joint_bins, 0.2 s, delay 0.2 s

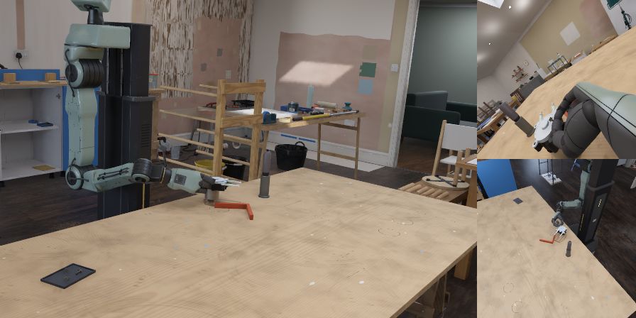R joints -96 -7 119 55 -55 28, -170 449 92, -96 5 -29, 5 100 0, 0, tips 23 47 128, 25 65 131, 8 54 76, -13 52 68. Torso joints 505. Base. Camera 1253 1715 615, -76 -61 -22, -63 77 7

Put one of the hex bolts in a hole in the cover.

128 128 127 129 129 127 0 128 128 128 128 128 128 128 128 128 128 128 128 128 128 128 128
